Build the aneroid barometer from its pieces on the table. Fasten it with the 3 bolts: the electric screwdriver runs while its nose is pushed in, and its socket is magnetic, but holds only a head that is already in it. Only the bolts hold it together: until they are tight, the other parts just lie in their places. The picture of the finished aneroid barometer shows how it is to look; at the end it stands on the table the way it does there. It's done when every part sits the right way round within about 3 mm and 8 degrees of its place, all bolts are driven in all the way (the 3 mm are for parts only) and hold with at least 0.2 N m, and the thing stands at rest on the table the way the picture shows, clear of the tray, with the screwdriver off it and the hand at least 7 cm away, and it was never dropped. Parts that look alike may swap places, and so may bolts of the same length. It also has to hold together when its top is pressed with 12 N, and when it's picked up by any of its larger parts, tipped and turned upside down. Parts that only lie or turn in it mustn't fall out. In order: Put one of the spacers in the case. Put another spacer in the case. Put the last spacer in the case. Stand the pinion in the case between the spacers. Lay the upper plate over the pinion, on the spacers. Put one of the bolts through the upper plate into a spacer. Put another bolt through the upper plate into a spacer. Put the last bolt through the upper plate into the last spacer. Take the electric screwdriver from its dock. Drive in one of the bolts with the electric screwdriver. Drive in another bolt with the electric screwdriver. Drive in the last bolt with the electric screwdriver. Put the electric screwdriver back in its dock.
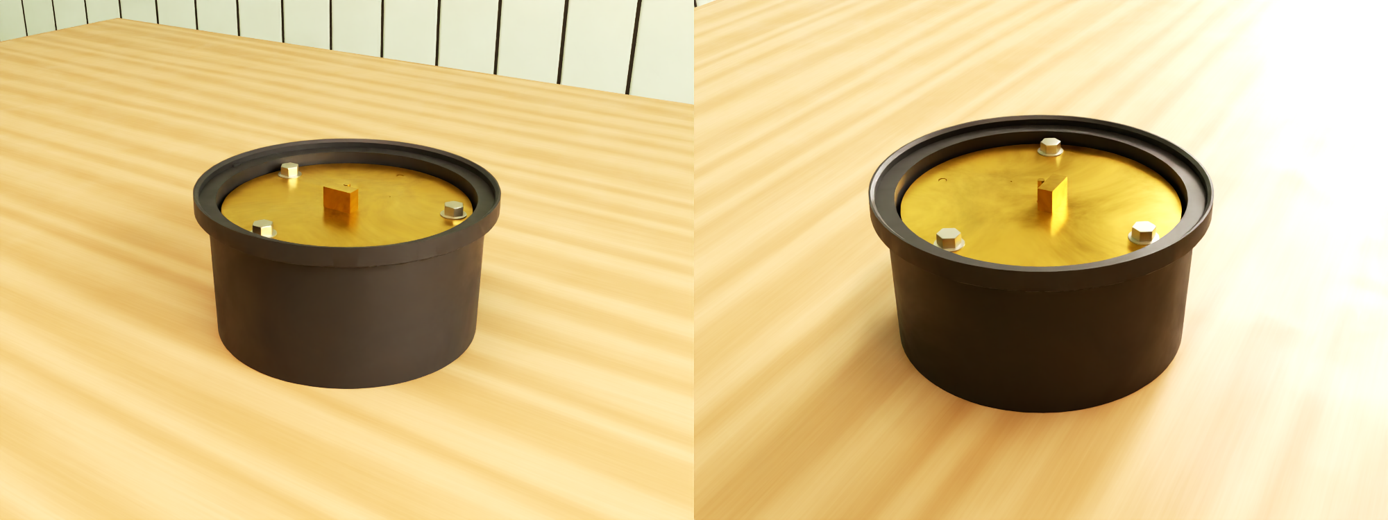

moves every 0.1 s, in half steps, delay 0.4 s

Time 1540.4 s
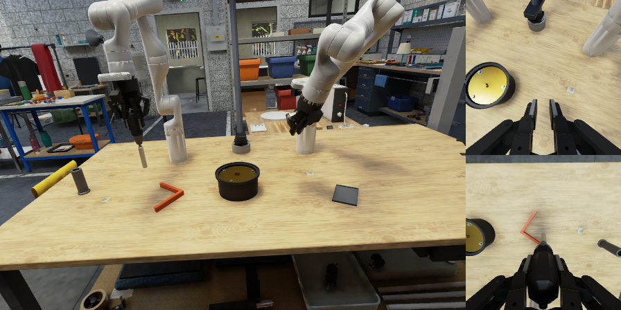C523 R414552443499600499400499498034e420450517 L553569453482587547594501534020e619480468

R404500522 L550486515475528497500
R404500524 L550486513474528499500
R406502526 L550488513474528501500
R408500528 L550488515474528501500
R406500528 L548492515476526503500
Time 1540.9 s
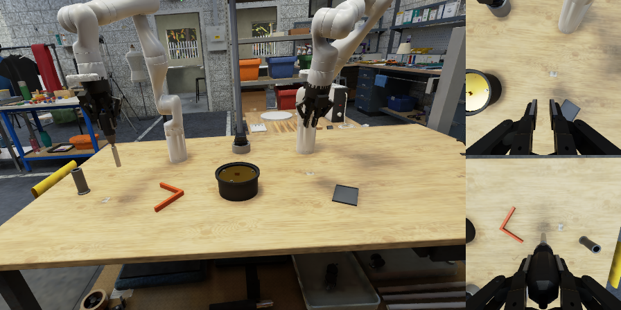C523 R386551448499600499400499498034e415450517 L568564457498597526600501506020e622466491

R406502528 L539494512480522502500e532494577
R407504532 L527496507486516502500e539508542
R409504534 L514496502492508501500
R411506536 L506500501
R423508532
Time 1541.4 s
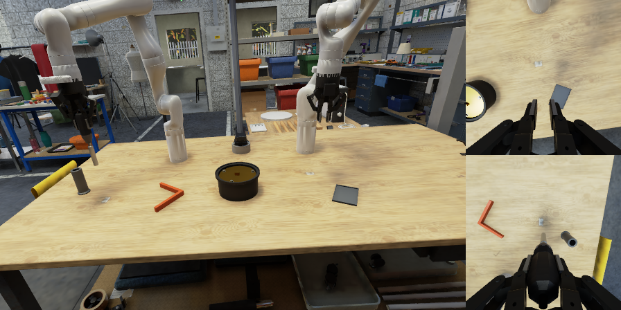C523 R361552455499600499400499498034e409452512 L580561460500600504598501481020e628460516

R444510524
R467512514
R486510503
R496506500
hold
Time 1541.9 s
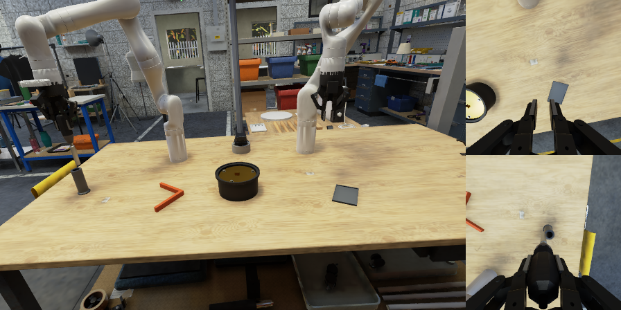C523 R340555464499600499400499498034e400454507 L582561460500600500597500478020e631461518

hold
hold
hold
R500498500
hold
hold
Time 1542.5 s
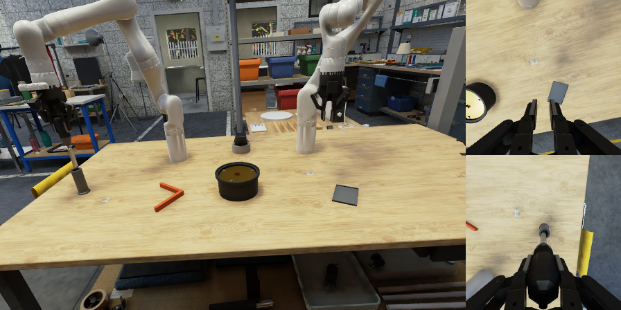C523 R338557464499600499400499498034e399455506 L582561460500600500597500478020e631461518

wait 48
Re501502492
R498504500
R496514498
R496530498500500498500
R496542500
R496556502
R498562500
R500566500
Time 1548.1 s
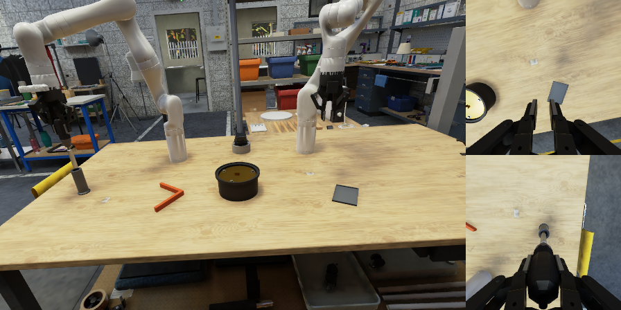C523 R338560464499600499400499498034e398455504 L582561460500600500597500478020e631461518

R500564500
R500558502
R500546500
R500532500
R500520500
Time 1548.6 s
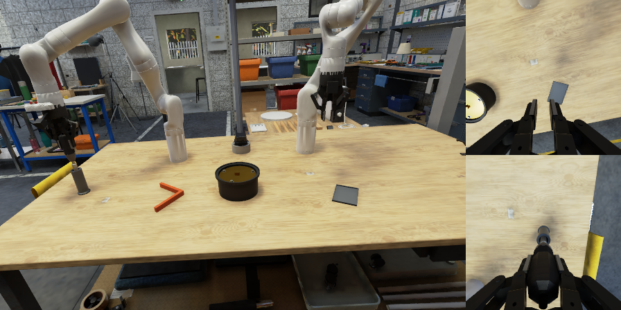C523 R337577464500600499400500498034e393458499 L582561460500600500597500478020e631461518

R500510500
R500504500
hold
hold
hold
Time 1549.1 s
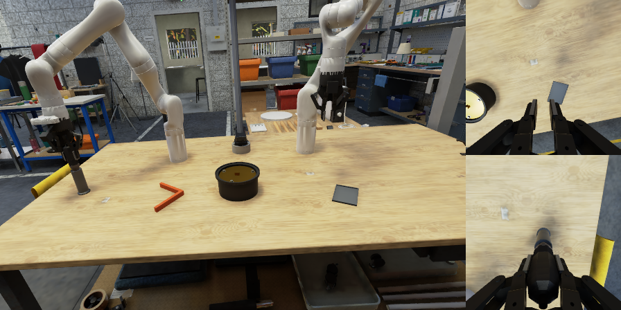C523 R337585464499600499400499498034e391460496 L582561460500600500597500478020e631461518

hold
hold
hold
hold
hold
hold
hold
R500504500500500500517
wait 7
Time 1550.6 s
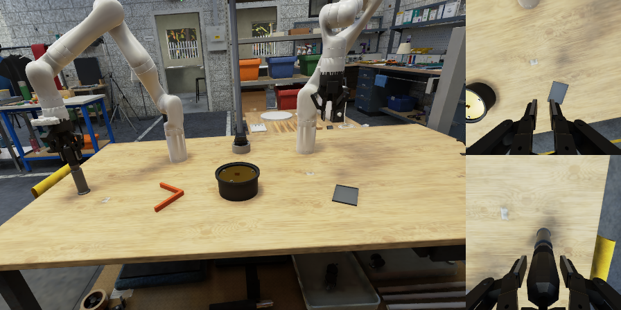C523 R337586464500600499400500498051e390460496 L582561460500600500597500478020e631461518

R500494500
R500484500
R500468500
R500448500
R500432498
R500428498e526486517
R500440500
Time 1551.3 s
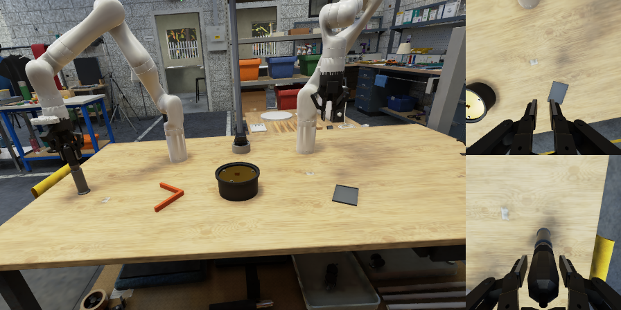C523 R337584464500600499400499498051e391460497 L582561460500600500597500478020e631461518

R500460500
R500480500
hold
hold
hold
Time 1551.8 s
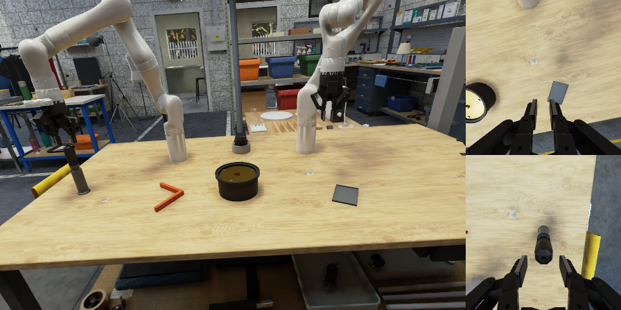C523 R337567464499600498400499498051e397456502 L582561460500600500597500478020e631461518

hold
hold
hold
hold
hold
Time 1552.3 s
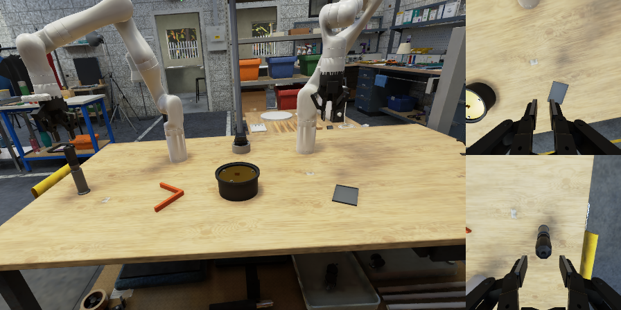C523 R337566464499600499400499498051e397456502 L582561460500600500597500478020e631461518

hold
hold
hold
hold
hold
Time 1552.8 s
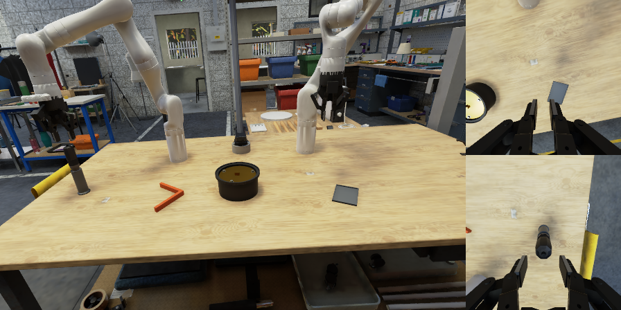C523 R337566464500600499400500498051e397456502 L582561460500600500597500478020e631461518

done
